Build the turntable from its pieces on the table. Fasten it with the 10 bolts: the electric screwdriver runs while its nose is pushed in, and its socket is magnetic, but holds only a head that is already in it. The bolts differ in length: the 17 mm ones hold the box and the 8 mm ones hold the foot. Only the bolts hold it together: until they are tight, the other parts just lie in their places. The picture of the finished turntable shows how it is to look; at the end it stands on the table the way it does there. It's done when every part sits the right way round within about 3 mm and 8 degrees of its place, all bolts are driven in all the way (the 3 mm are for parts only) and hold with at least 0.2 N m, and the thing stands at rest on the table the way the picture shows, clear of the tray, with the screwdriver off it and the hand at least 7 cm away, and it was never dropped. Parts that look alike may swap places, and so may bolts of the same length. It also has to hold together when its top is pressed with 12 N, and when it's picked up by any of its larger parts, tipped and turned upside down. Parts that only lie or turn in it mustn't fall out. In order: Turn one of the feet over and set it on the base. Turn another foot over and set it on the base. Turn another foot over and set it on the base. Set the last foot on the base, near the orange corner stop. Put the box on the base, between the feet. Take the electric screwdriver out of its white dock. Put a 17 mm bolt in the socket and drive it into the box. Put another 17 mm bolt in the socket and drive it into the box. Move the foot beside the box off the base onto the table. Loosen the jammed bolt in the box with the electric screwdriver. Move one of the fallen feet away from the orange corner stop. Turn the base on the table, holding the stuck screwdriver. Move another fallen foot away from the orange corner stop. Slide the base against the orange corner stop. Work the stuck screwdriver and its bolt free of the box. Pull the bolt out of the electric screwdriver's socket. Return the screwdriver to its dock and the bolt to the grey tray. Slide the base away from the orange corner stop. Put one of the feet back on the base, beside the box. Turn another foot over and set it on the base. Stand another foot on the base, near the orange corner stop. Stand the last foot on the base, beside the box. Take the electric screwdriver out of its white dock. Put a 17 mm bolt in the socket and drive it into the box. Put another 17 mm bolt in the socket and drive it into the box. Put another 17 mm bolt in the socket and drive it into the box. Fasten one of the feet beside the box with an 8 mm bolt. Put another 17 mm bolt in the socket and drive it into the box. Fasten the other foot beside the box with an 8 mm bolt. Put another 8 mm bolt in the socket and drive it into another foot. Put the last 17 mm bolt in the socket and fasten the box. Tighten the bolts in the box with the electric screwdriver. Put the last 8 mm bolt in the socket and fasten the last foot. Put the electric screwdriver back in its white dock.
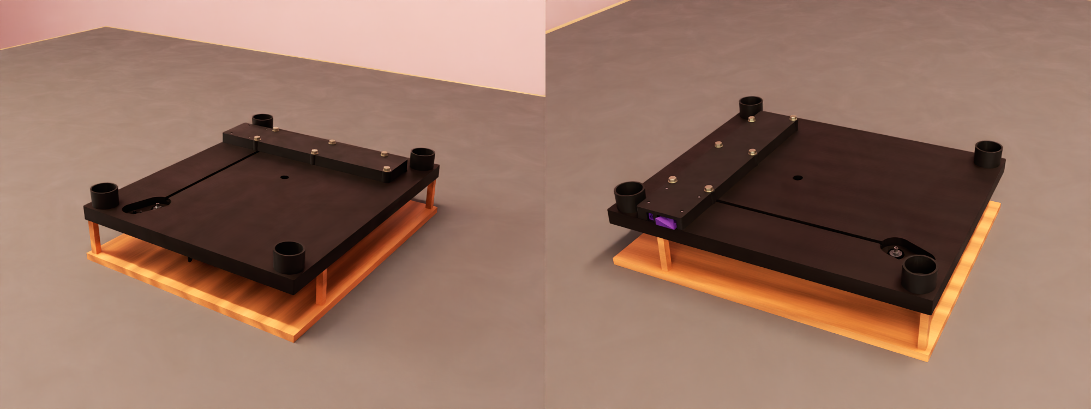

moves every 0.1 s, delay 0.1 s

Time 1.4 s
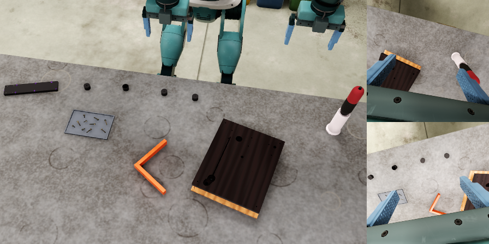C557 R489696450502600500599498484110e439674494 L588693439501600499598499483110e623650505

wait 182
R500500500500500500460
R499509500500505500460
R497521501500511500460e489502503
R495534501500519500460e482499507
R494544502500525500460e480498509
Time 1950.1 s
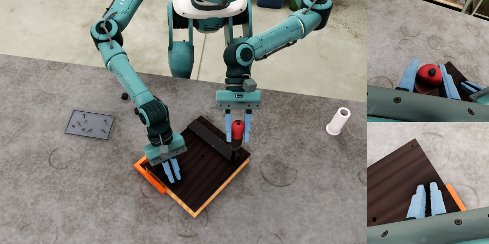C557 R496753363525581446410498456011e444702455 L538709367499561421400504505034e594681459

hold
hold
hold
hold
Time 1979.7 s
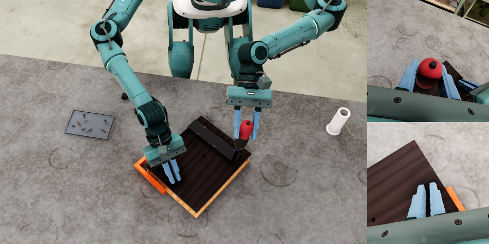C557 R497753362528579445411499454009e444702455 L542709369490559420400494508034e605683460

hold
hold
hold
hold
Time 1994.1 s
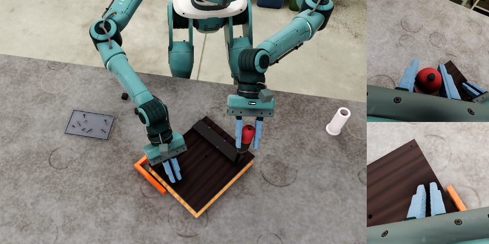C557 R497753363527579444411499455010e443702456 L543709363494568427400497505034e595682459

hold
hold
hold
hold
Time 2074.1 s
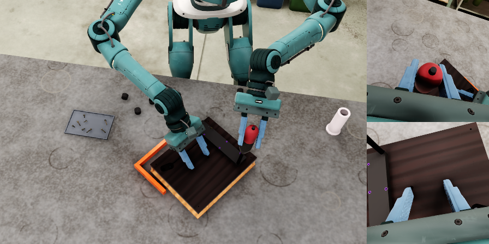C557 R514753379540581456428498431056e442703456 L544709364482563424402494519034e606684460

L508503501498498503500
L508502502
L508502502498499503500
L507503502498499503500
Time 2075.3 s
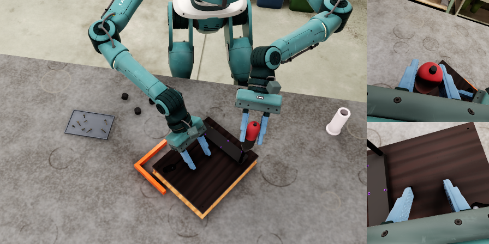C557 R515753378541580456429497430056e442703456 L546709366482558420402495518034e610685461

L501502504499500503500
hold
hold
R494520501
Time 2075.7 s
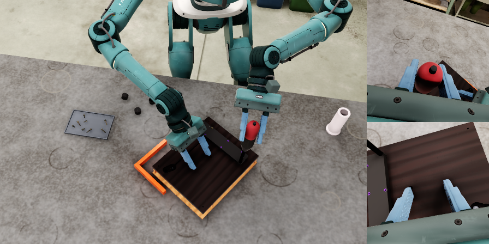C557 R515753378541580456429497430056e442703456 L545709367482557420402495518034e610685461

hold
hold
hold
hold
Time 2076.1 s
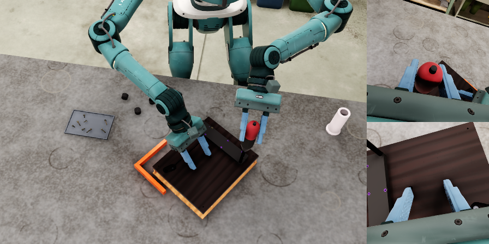C557 R515753378541580456429498430056e442703456 L545709367482557419402495518034e610685461

hold
hold
hold
hold
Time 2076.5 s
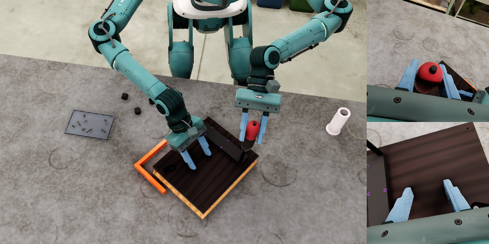C557 R515753378541580456429498430056e442703456 L545709367482556419402495518034e610685461

hold
hold
hold
hold
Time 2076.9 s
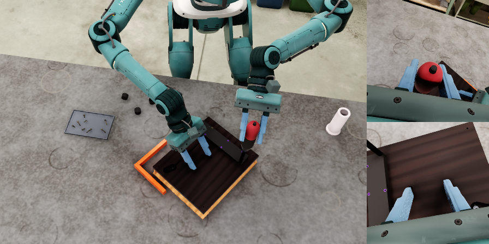C557 R515753378541580456429498430056e442703456 L545709367482556419402495518034e610685461

hold
hold
hold
hold
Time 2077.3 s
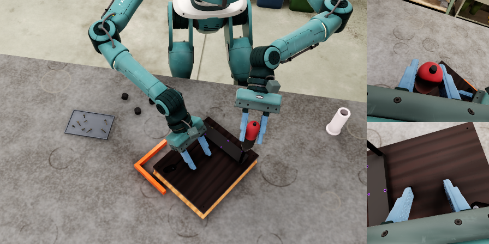C557 R515753378541580456429498430056e442703456 L545709367482556419402495518034e610685461

hold
hold
hold
L501502503
L500503501502500501500
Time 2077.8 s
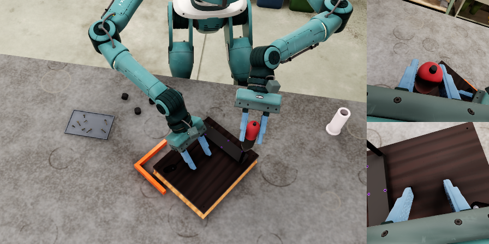C557 R515753378541580456429498430056e442703456 L545709367482556419402495518034e610685461

L500503499504500500500
L500504497505499499500
L500504496505499499500
L499504496505500498500
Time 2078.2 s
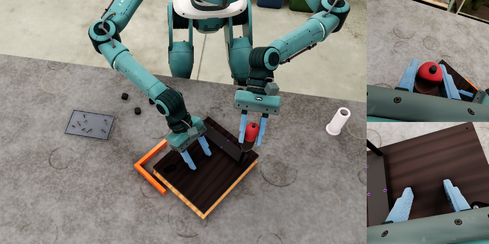C557 R515753378541580456429498430056e442703456 L545709365484561422402497518034e606684460

L499504496505500498500
L499504497
L500503498502500500500
hold
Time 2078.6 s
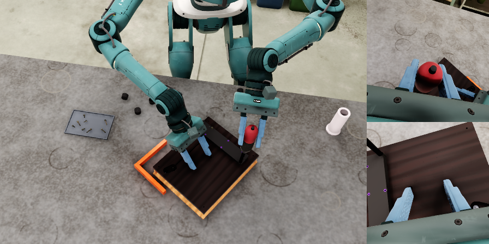C557 R515753378541580456428498430056e442703456 L544709364485565425402498518034e603683460

hold
hold
hold
hold
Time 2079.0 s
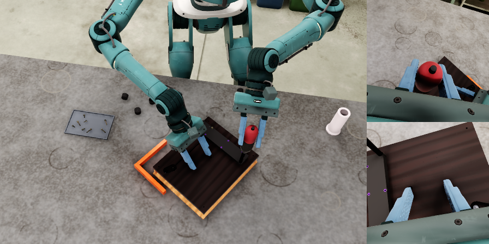C557 R515753378541580456428498430056e442703456 L545709365485566426402498518034e603683460

hold
hold
hold
hold
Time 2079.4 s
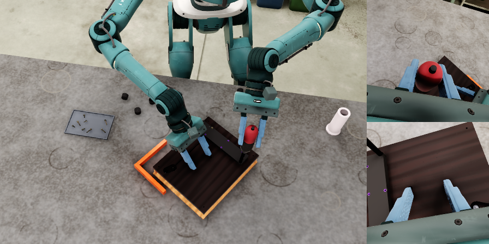C557 R515753378541580456428498430056e442703456 L544710365485566426402498518033e603683460

hold
hold
L500503496
L500502497
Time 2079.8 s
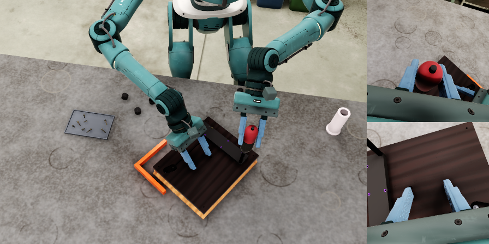C557 R515753378541580456428498430056e442703456 L544709365485566426402498518034e603683460

L499503497
L499502497
hold
hold
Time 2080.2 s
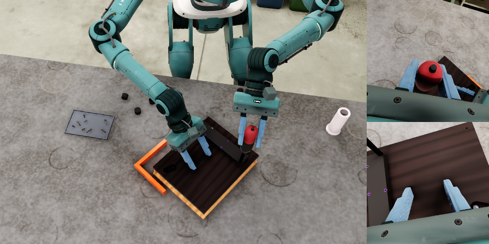C557 R515753378541580456428498430056e442703456 L544710365485566426402498518033e603683460

hold
L500503497
hold
hold
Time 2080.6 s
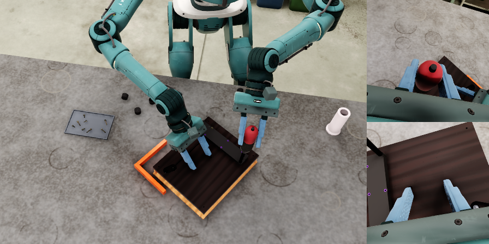C557 R515753378541580456428498430056e442703456 L544709365485566426402498518034e603683460

L499502497
hold
hold
hold
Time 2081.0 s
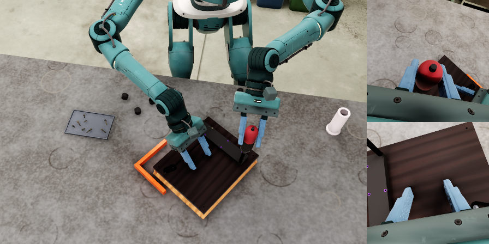C557 R515753378541580456428498430056e442703456 L544710365485566427402498518034e603683460

hold
L501502496498500501500
L503502496498500502500
L504502496497500502500
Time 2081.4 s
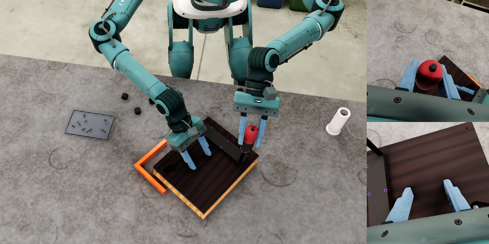C557 R515753378541580456428498430056e442703456 L545710365485567427402497518033e603683460

L505502497497500502500
L507502498497499502500
L508502499497499502500
L508502499498500502500
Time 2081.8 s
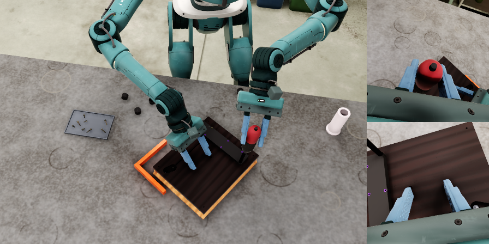C557 R515753378541580456428498430056e442703456 L546709365482563425402494518034e608684461

L507503499498499501500
L506503499
L505503499498499501500
L505503499
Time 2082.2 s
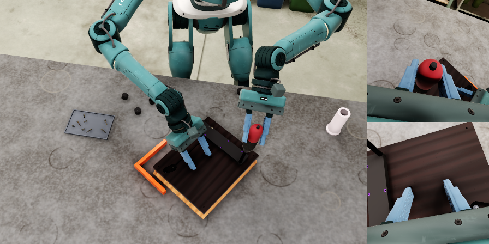C557 R515753378541580456428498430056e442703456 L547709366481562424402492518034e610685461

L505503500498499501500
L504503500497499500500
L504503500
L504503500498499501500
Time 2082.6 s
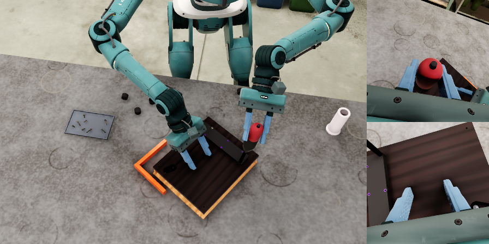C557 R515753378541580456428498430056e442703456 L547709367481560422402492518034e612685461

L504503501
L503503501498499500500
L503503501498499500500
L503503501498499501500
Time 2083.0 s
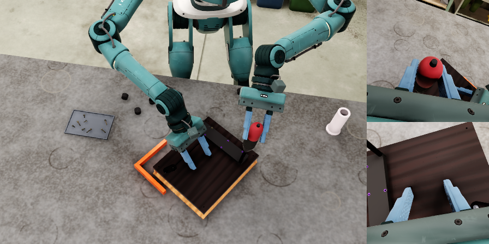C557 R515753378541580456428498430056e442703456 L547709368481558421402492518034e613686462

L503503502498499501500
L502502502498499500500
L501502502498499500500
L500502502
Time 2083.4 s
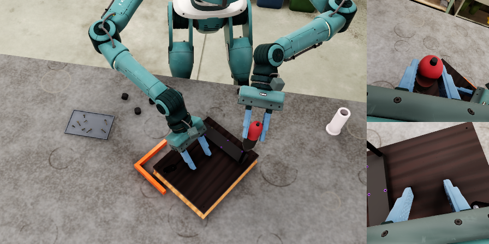C557 R515753378541580456428498430056e442703456 L547709369481557420402493518034e614686462

L500502503497500500500
R494519501503501503500
hold
hold
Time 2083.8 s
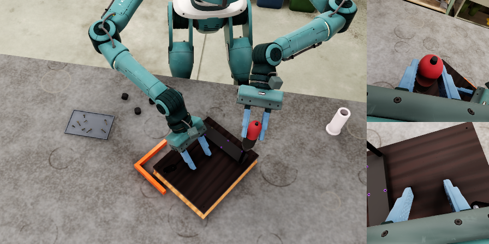C557 R515753378541580456428498430056e442703456 L547709369482555419402494518034e614686462

hold
hold
hold
hold
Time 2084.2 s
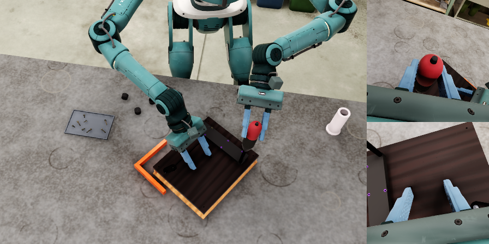C557 R515753378541580456428498430056e442703456 L547709369481555419402494518034e614686462

hold
hold
hold
hold
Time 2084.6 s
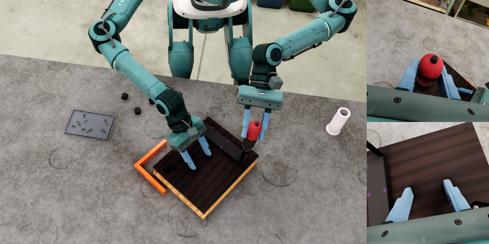C557 R515753378541580456428498430056e442703456 L547709369481555419402494518034e614686462

hold
hold
hold
hold
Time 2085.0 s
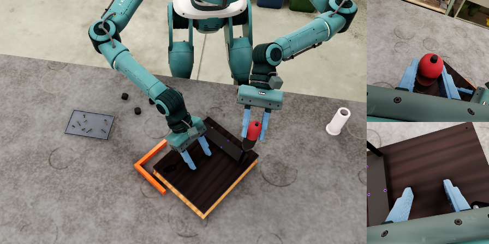C557 R515753378541580456428498430056e442703456 L547709369481555419402494518034e614686462

hold
hold
hold
hold
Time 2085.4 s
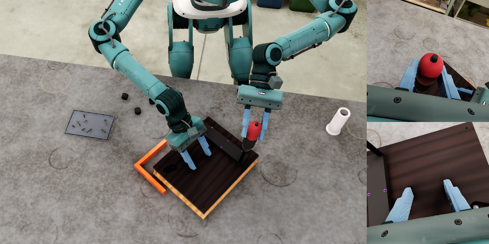C557 R515753378541580456428498430056e442703456 L547709370482555418402494518034e614686462

hold
hold
hold
hold
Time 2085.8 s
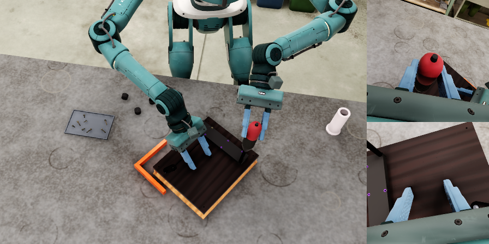C557 R515753378541580456428498430056e442703456 L547709370481555418402494518034e614686462

L501503498503499499500
L500503496506499499500
L500503495507500499500
L500502496507500498500
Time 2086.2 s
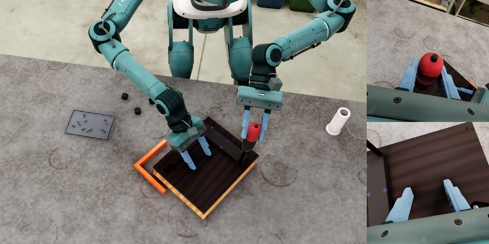C557 R515753378541580456428498430056e442703456 L547709368482559421402494518034e611685461

L500502497505500499500
L501502499503500500517
hold
hold
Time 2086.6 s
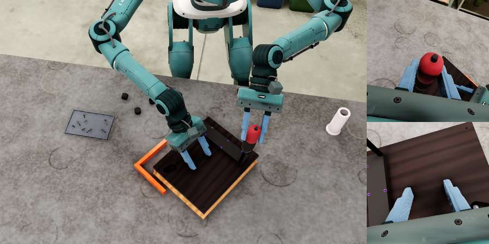C557 R515753378541580456428498430056e442703456 L547709368482563424402494518043e610684461

hold
hold
L499502498
L499502497
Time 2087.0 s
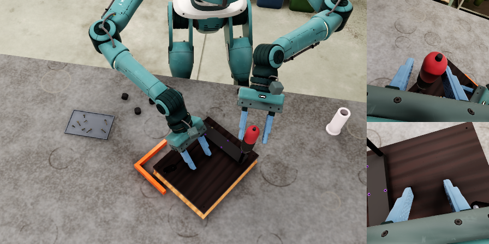C557 R515753378541580456428498430056e442703456 L547709368482563424402494518051e610684461

L498503493
L498504490
L498504489
L498503490
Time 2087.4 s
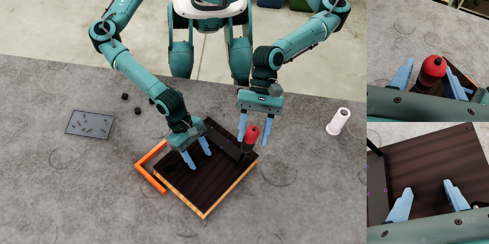C557 R515753378541580456428498430056e442703456 L546710366482563424402494518051e608685460

L498503493
hold
hold
L499501498500500499460
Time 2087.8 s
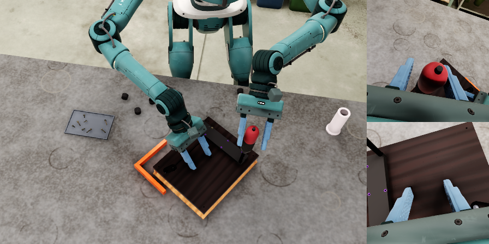C557 R515753378541580456428498430056e442703456 L546710364482563424402494518051e606685460

hold
hold
hold
hold
